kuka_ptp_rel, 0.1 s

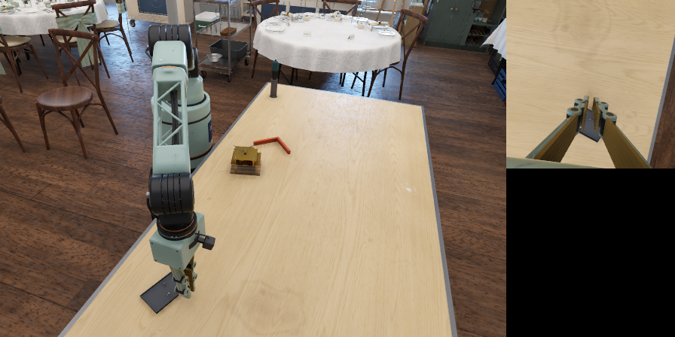R joints 86 63 54 0 63 -62, 97 -1035 58, -1 1 -100, -41 -91 0, 12. Torso joints 50. Base. Camera 211 -1591 867, 8 80 -59, 100 -9 2

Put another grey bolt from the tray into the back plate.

PTP_REL {A1 0.14, A2 -0.35, A3 0.36, A4 0.01, A5 0.03, A6 3.19}
